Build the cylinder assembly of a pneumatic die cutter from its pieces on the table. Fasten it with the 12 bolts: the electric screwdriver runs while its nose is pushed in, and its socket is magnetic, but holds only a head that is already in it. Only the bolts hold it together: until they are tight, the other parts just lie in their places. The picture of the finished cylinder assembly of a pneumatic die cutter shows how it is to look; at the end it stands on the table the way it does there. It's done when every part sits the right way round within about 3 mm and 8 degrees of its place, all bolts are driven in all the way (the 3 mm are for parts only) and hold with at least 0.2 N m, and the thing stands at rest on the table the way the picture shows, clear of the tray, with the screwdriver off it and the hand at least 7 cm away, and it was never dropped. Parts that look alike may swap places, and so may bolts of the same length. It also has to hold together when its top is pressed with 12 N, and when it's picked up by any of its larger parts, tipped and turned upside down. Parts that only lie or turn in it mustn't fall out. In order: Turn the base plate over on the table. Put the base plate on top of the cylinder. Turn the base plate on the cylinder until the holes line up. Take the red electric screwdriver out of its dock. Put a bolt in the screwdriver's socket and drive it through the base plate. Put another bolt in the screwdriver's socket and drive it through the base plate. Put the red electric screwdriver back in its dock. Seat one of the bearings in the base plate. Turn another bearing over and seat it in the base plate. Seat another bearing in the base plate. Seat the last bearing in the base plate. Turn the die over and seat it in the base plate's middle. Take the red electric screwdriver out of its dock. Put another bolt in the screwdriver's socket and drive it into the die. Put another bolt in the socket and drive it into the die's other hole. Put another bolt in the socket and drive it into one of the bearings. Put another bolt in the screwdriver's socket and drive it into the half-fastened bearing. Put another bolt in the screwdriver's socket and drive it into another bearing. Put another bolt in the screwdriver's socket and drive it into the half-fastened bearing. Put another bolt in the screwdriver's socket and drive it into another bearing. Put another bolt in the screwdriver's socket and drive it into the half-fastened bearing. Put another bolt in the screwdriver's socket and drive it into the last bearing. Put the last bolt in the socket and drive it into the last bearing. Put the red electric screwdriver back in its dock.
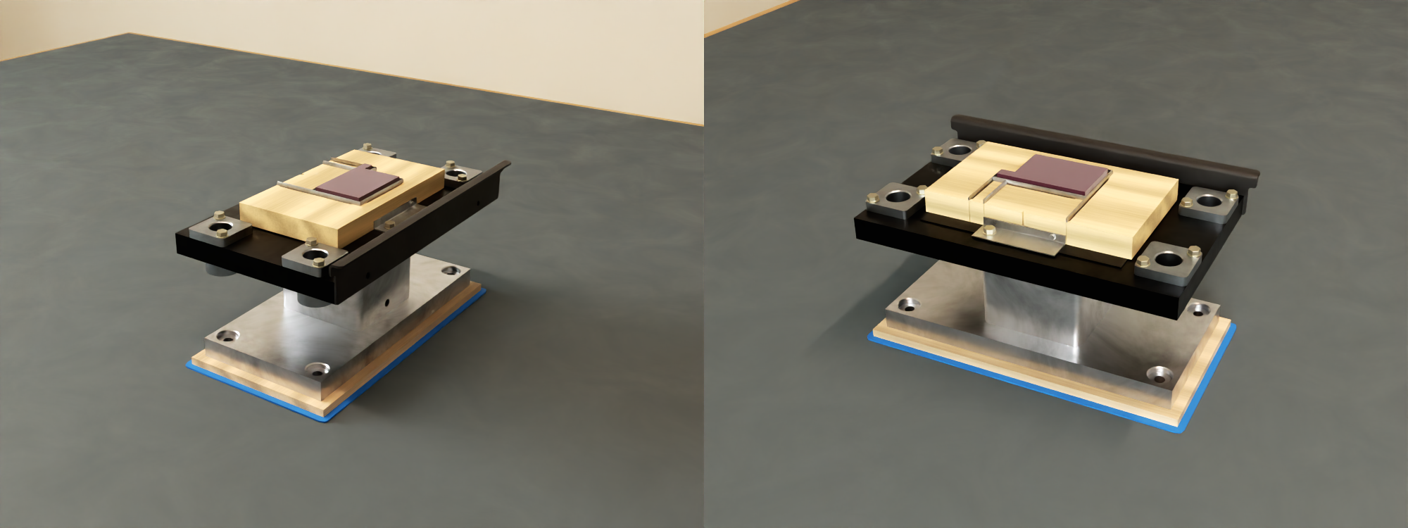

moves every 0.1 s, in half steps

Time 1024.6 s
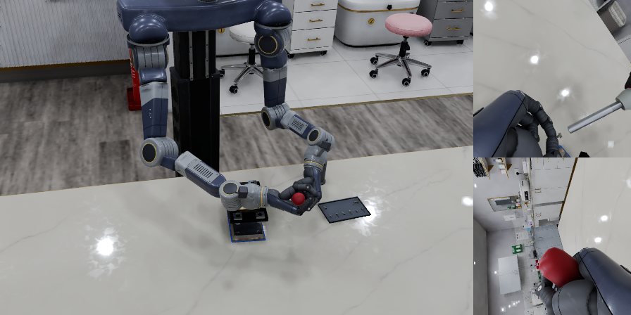C535 R558722542581449528556552435000t535561604i520535571m506536568r491532563l478531561e445735599 L548762571420532449441442556000t518460606i519448608m507455563r490457556l478459551e541749683

hold
hold
hold
hold
Ri502510485
hold
Rl501509487
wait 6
Rm501510489
hold
hold
hold
Rl500508487
Li504516487
hold
Rm500510489 L496498499499498499500
L496496496496494496500i504516487
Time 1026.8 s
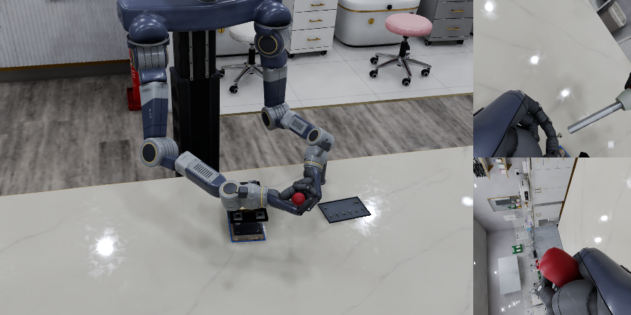C535 R558722542581449528556552435000t535561604i520535571m506536568r491532563l478531560e445735599 L548762570421532449440442556000t518460606i519448608m507455563r490457556l478459551e541749683

L496496493494490494500
L496494490494488494500
L494492492496492496500
L499494496
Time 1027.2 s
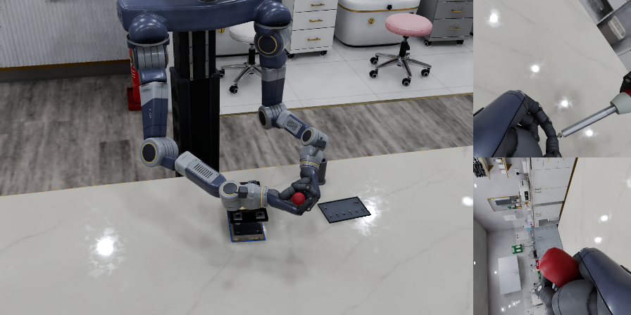C535 R558722542581449528556552435000t535561604i520535571m506536568r491532563l478531560e445735599 L547761568426533442435447554000t518460606i519448608m507455563r490457556l478459551e538749684

L500496500
L500496500
hold
hold
